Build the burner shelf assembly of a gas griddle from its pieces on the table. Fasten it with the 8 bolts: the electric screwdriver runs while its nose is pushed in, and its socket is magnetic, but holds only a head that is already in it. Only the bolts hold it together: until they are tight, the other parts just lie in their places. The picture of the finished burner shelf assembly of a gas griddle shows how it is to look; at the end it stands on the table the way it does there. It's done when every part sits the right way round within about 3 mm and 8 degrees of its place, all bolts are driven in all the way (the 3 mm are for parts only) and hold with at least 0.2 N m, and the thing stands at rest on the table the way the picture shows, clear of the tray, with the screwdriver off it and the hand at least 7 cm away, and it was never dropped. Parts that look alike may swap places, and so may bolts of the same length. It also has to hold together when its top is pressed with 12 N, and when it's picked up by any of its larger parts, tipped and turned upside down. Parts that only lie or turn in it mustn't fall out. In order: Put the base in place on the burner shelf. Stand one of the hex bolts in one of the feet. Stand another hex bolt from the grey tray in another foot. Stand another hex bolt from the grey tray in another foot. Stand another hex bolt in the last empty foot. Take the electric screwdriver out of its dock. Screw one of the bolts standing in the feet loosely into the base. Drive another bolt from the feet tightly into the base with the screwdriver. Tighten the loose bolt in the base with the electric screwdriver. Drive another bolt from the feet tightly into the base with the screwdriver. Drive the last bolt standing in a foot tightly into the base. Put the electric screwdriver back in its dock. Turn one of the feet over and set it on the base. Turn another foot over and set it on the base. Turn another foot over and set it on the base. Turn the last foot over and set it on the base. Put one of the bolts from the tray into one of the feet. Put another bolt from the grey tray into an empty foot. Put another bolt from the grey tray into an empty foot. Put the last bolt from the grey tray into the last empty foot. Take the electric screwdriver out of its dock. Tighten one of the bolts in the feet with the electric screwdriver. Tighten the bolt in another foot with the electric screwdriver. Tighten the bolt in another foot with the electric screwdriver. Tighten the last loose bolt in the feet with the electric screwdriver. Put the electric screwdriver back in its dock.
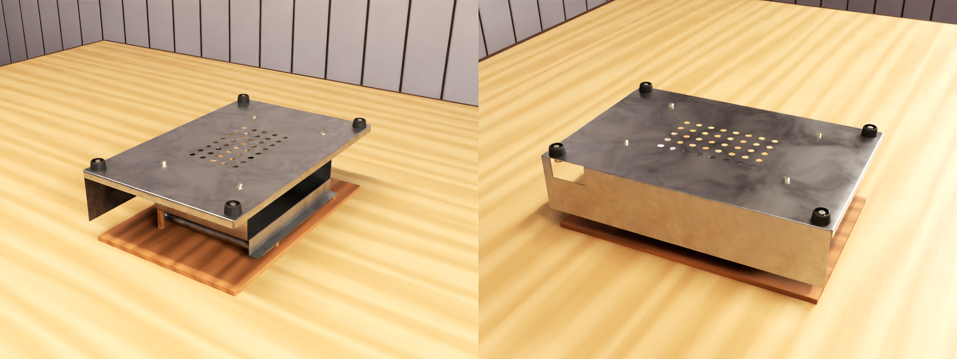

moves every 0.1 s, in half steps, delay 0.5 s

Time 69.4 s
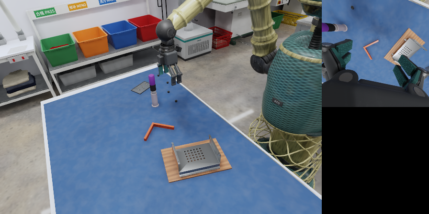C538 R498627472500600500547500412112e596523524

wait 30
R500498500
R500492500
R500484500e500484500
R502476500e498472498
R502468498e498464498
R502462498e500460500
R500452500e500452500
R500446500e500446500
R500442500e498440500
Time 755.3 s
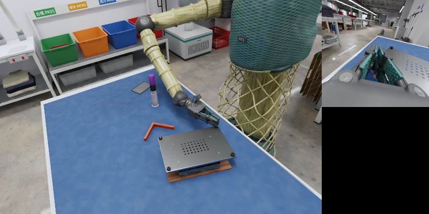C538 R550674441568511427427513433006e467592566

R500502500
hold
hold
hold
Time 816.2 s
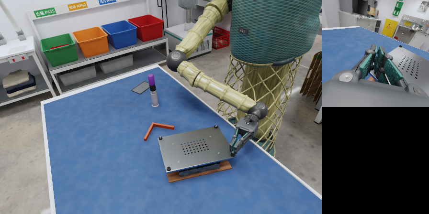C538 R561672397436518425424505565006e509626514

R500502500
R500506502
R500506502
R500504500
hold
R502502500
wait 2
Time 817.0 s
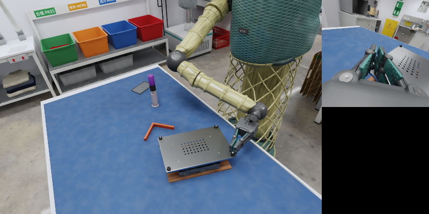C538 R561672397437518425424505565006e509626514

R498502500
hold
R500502500
R502502498
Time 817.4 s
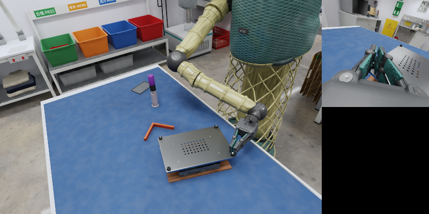C538 R561673397437518425424505565006e510627514

hold
R498502500
R498502500
R500502498
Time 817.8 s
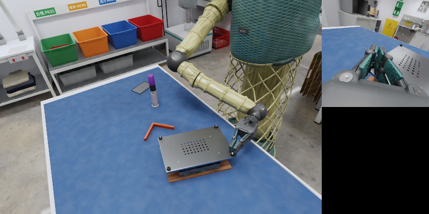C538 R561673397437518425424505565006e510627514

R500502498500500500500
R498502500
hold
R500502502
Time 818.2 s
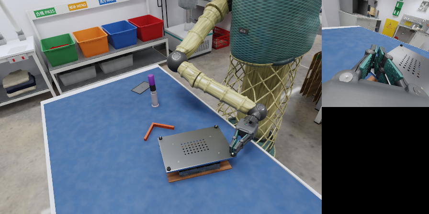C538 R561673397437518425424505565006e510627514

hold
hold
hold
hold
hold
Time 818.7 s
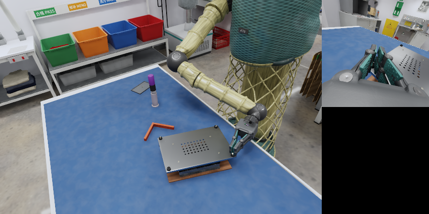C538 R561674397437517424424505565006e510627514

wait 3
Re504526516
hold
R500500502500500500500
R502500502496500504500
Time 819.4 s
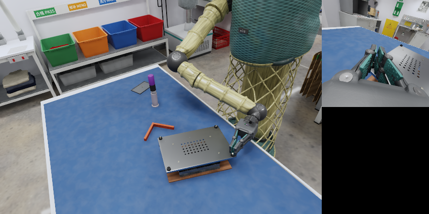C538 R561674397437517424424505565006e510627514

R504500504491500507500
R505500506485500512500
R505500506483500516500
R505502506481500516500
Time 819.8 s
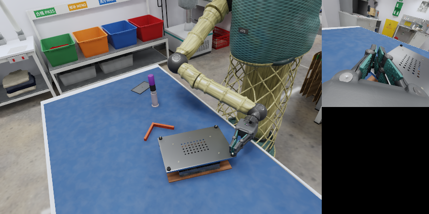C538 R561674397437517425424505565006e510630516

R505504506481500516500
R504504504485500514500
R504502504489500511500
hold
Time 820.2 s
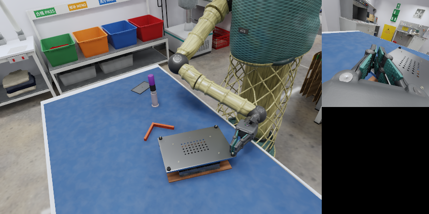C538 R562674398436507424424505565006e511631516

hold
hold
hold
hold
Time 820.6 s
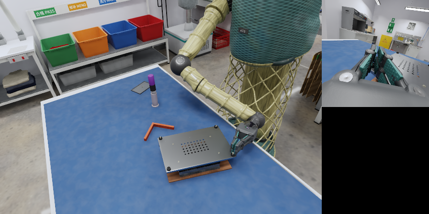C538 R563674399436491424423504564006e514633514

hold
R500500500498500500518
hold
hold
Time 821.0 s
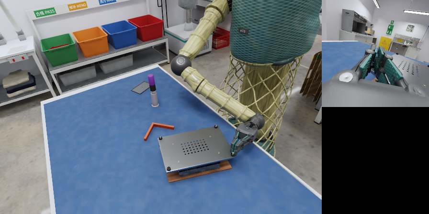C538 R563674399436489424423504564006e515633514

hold
hold
hold
hold
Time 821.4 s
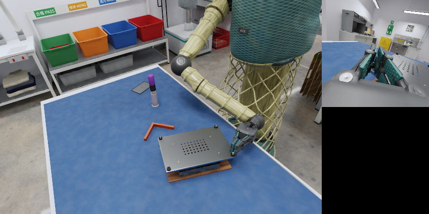C538 R563674399436488424423505564015e515633514

hold
hold
hold
hold
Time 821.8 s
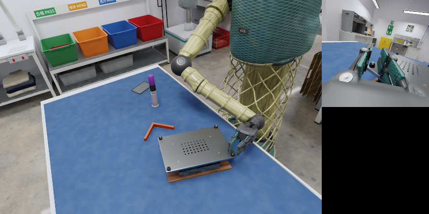C538 R563674399436488424423505564024e515633514

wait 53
R502496502
R507478507
R512454515500500500505
R516432521
R518416520
R511402513500500500500
R505398506502498500505
R498394502504492500505
R494396503506484497497
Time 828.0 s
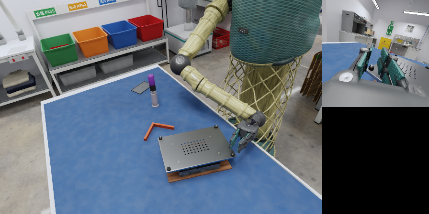C538 R564669401436488424423505564024e513631514

R485398512512474497500
R474406525516466494500
R460420542519458492500
R451438557521454492500
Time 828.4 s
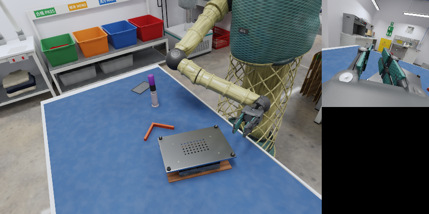C538 R567649404437489423422504563029e507621513

R446460566523452494500
R443478572523454494500e415388655
R439490576523458492500
R438496580523460494500
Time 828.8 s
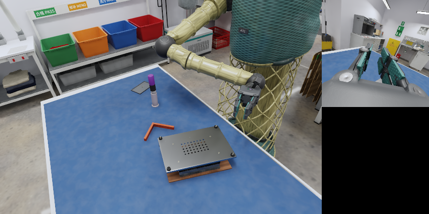C538 R563625408455500411411502545026e487598527

R436502585523464494500
R434502587523470494500
R436502585524476496500
R436502585524480496500
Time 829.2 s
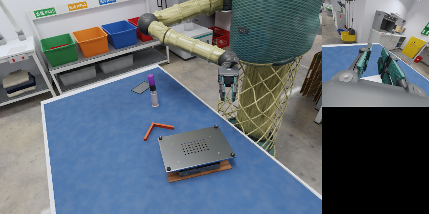C538 R553618421484516403401501517026e472580550

R440502580524484496500
R443504574524488496500
R445504570524492498500
R448504563526496497500
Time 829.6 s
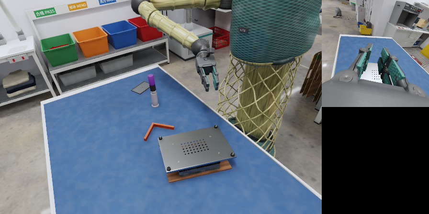C538 R540617439509532406400505492026e464561583

R452504559526498497500
R453506557528502499500
R453506557530504499500
R453506555532506499500
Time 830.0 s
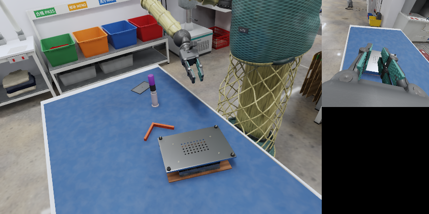C538 R527617457522545414402510481026e466540604

R453508555536510498500
R450508559542516500500e612352415
R446510562546520501500e624362395
R448510559549524503500e627382379
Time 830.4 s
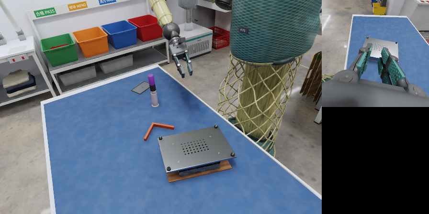C538 R517618471524559423403516482026e475515609

R451512553549526505500e622406367
R449514555549530505500e613432366
R448516559545532508500e604452371
R446518566543530510500
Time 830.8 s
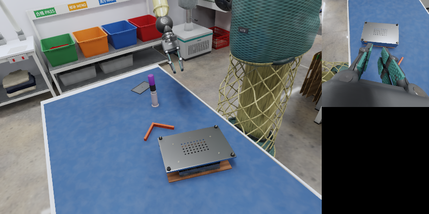C538 R507620483521576438403521493026e493487600

R441518574537528510500
R435520579529524509500e548504417
R434522587521512508500
R435520593e475512509
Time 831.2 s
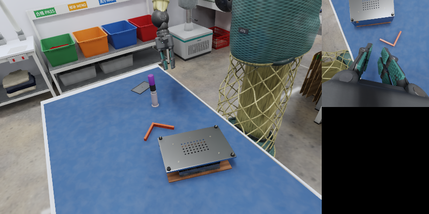C538 R497622496511593465403518519026e516467576

R437516593504498504500e454510543
R441516592502496504500
R443516590502494502500
R440516586502494502500e452516559
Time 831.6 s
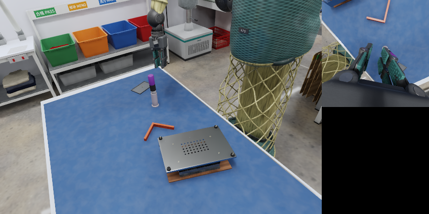C538 R485626512500599489409505541026e531464554

R440518586502496502500
R441518590502496502500
R441518590502494502500e458522564
R442522586502494502500
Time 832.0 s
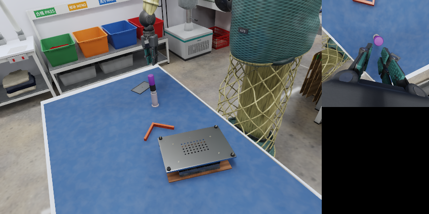C538 R472630532498600493409502541026e523466562

R446536582
R449550575502498502500
R458570560500496502500
R472586545
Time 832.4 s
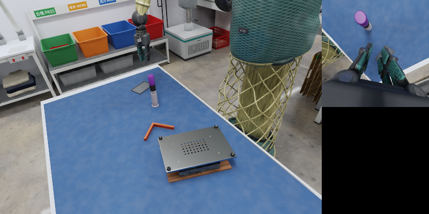C538 R459634551498600493407501537026e512470576

R485596528e437572512
R495600511502498502500
R500602500
R500604498
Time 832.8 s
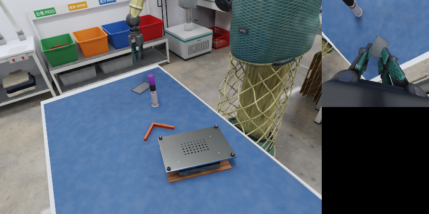C538 R447642569498600494406501534026e502477589

R500602498
R500598498
R502584496
R502568496
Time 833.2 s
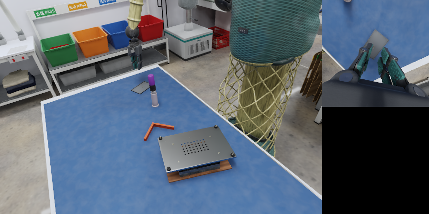C538 R443662576499600494405501532026e488493592

R502550496
R502534500
R504518500
hold
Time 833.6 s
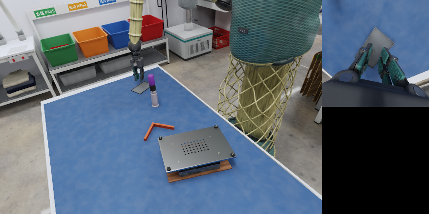C538 R443685576498600494405500532026e477512589

hold
hold
hold
hold
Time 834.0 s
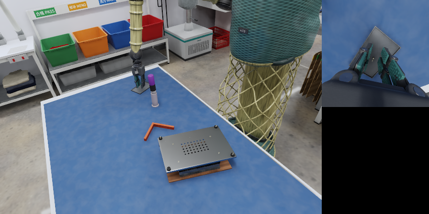C538 R443697576498600494405500532026e472523589

hold
hold
hold
hold
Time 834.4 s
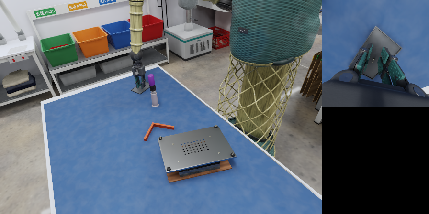C538 R443698575498600494405500532026e472523589

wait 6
R500500500500500500487
R500502500500498500500
R500506500500494500500
R500506500500494500500
R500506500
R500506500
R500506500
R500504498
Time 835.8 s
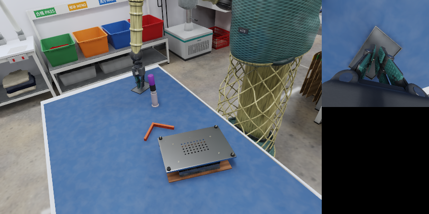C538 R443698575498600494405500531014e471523589

R502504498
R502506500
R502506500
R500498500
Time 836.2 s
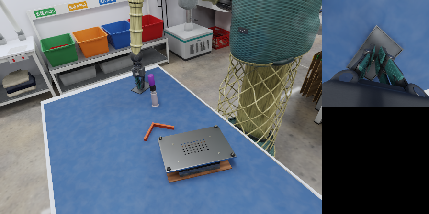C538 R443700576498600494404500529013e471525589

hold
R502500500
hold
hold
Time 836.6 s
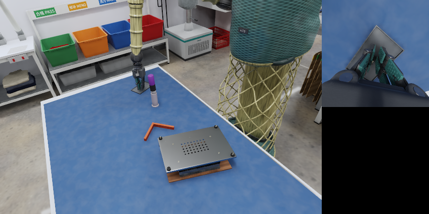C538 R443701575498600494404500529013e470526589

hold
hold
hold
hold
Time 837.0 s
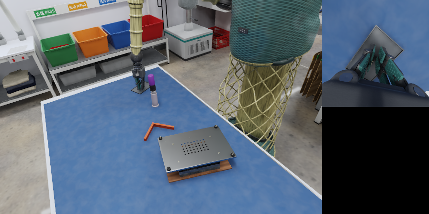C538 R443701576498600494404500529013e470526589

hold
R500498500498502500495
hold
R500498500500500500496
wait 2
R502500498
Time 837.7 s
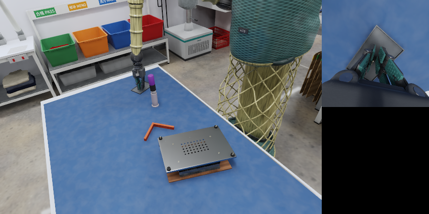C538 R443701576498600494404500529013e470526589

R502502500500500500492
hold
R500502500
hold
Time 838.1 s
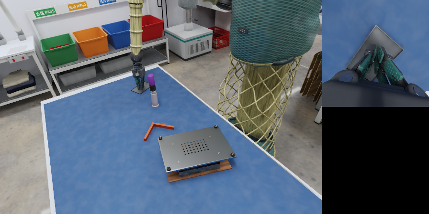C538 R443701576498600493405500530008e470526590

hold
hold
hold
hold
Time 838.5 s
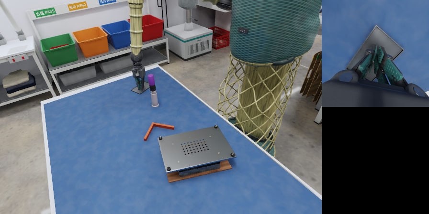C538 R443701576498600493405500530006e470526590

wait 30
R502498500
R502480500
R500456500
R500440498
R502442500
R502464500
hold
hold
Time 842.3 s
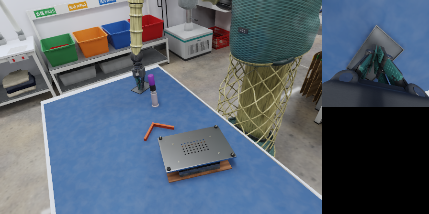C538 R443699576498600493405500530006e471525590

hold
hold
hold
R500498498 B500500503
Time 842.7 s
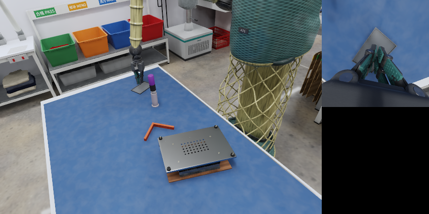C538 R443688576498600493405500530006e475515590

R498500484500498500500 B500500514
R497500454500494500500 B500500531
R500498422502490500500 B500500547
R505498409502488502500 B500500557
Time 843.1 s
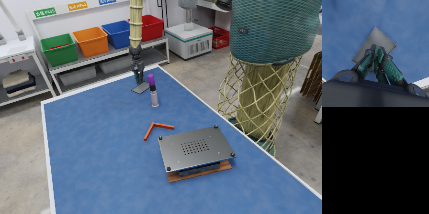C538 R443689576498600493405500530006e475515590

R512498422500488502500 B500500560
R513496452 B500500557
R503496494 B500500548
R489502535498504498500 B500500532
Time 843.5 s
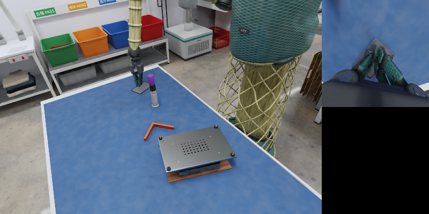C538 R442689562499600492403501523006e474516580

R479502568498510498500 B500500515
R478500585500512500500
R483498576500510500500
R489498549500508500500
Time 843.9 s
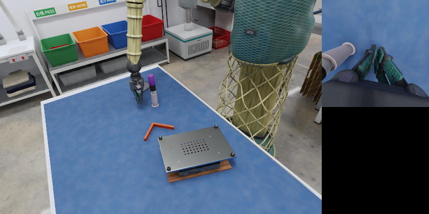C538 R449688512500600493400500498006e478516538

R494500525
R497500512
R500498504
hold
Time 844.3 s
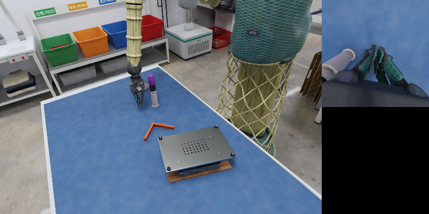C538 R449689513500600493400500498006e476516538

hold
hold
hold
hold
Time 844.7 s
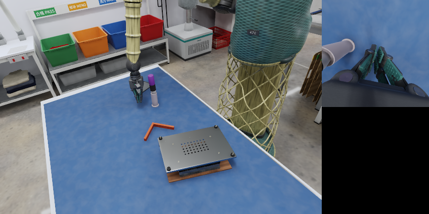C538 R447689520500600493400500502006e474515543

hold
hold
hold
hold
hold
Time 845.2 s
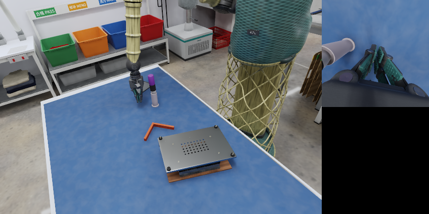C538 R447689521500600493400500502006e474515543

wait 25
R503496488
R507490467502500498500
R510482443505498493500
R512476422509494487500
R513476410516490476500
R513476406521486464500
R511478404524482455500e511552433
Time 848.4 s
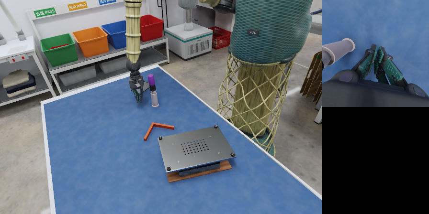C538 R447688520500600493400500502006e474515543

R511478406523480451500
R511478408519480452500
R515476404515480452500
R517474402510482455500
